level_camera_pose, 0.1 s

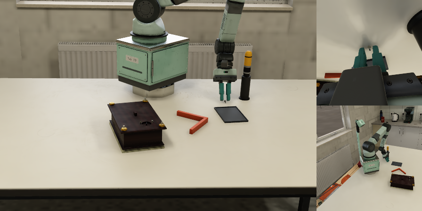R 300 690 1805, 1 88 -48, 100 0 2, 17. Camera 710, 1 38 93, 100 -2 0
R575673701501588452600500502017

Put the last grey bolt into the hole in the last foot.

R575672702502579438600500502017
